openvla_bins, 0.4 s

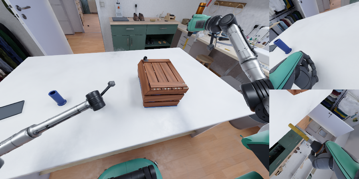R 364 -409 573, 27 -62 74, -96 -12 25, 0, tips 34 64 102, 20 39 66, 5 38 66, -9 34 62, -22 32 59. L -208 86 553, 9 52 85, 82 44 -36, 0, tips 18 -39 106, 19 -52 108, 7 -45 65, -10 -43 57, -22 -41 52. Base. Head -14 37. Camera 1244, 4 -67 -74

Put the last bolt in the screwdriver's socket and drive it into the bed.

128 128 128 128 128 128 0 128 128 128 128 128 128 128 128 128 128 128 128 128 128 128 125 137 130 128 124 124 0 127 130 128 128 126 129 128 128 128 128 128 128 128 128 128 128 128 128 128 128
